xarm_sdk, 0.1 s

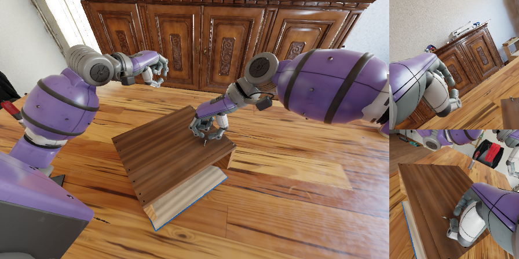R 435 144 214, -21 -1 -98, -26 97 4, 1, tips 18 35 106, 18 60 108, 7 43 74, -10 41 66. L 538 351 302, 52 -13 -85, -85 0 -52, 2, tips 18 -34 106, 18 -59 108, 6 -43 74, -10 -40 66. Base. Head 28 46. Camera 159 37 553, 62 32 -72, 46 -89 0
right.set_servo_cartesian([434.7, 144.3, 214.3, 177.6, -12.1, -164.5])
right.set_gripper_position(12)
right.move_thumb(17.5, 35.0, 106.3)
right.move_index(18.1, 59.5, 108.0)
right.move_middle(6.7, 43.2, 73.8)
right.move_ring(-9.9, 40.6, 66.0)
left.set_servo_cartesian([537.9, 351.2, 302.4, -148.3, -6.2, -93.9])
left.set_gripper_position(16)
left.move_thumb(17.8, -34.5, 106.1)
left.move_index(18.2, -59.1, 108.1)
left.move_middle(6.2, -43.4, 74.3)
left.move_ring(-9.9, -40.4, 65.9)
base.move(0.0, 0.0, 0.0)
head.move(27.5, 45.7)

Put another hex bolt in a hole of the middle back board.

right.set_servo_cartesian([427.3, 141.9, 206.5, 177.5, -12.1, -164.6])
right.move_thumb(17.5, 35.3, 106.4)
right.move_index(18.0, 59.4, 107.9)
right.move_middle(6.7, 43.3, 73.6)
right.move_ring(-9.9, 40.6, 66.1)
left.set_servo_cartesian([537.7, 351.1, 302.3, -148.3, -6.2, -93.9])
left.set_gripper_position(17)
left.move_middle(6.1, -43.4, 73.8)
left.move_ring(-9.9, -40.4, 66.0)
base.move(-0.2, -0.1, 0.0)
